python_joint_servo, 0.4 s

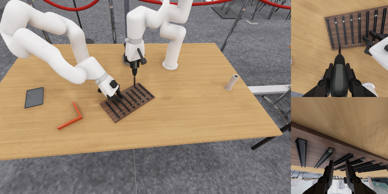R joints 123 -53 -112 145 -111 17 -141, 404 -79 796, 24 51 -83, -90 43 0, 29. L joints 28 -16 23 137 8 59 71, 293 29 960, -1 0 -100, 43 -91 -1, 30. Camera 1005 -18 1514, -63 11 -77, 11 99 6
right.servo_j([2.152, -0.932, -1.963, 2.533, -1.944, 0.289, -2.466])
right.gripper.move(0.029)
left.servo_j([0.483, -0.283, 0.401, 2.392, 0.139, 1.022, 1.236])
left.gripper.move(0.030)

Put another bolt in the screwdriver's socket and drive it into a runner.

right.servo_j([2.162, -0.948, -1.977, 2.526, -1.966, 0.302, -2.455])
left.servo_j([0.483, -0.280, 0.402, 2.400, 0.138, 1.014, 1.236])
left.gripper.move(0.000)
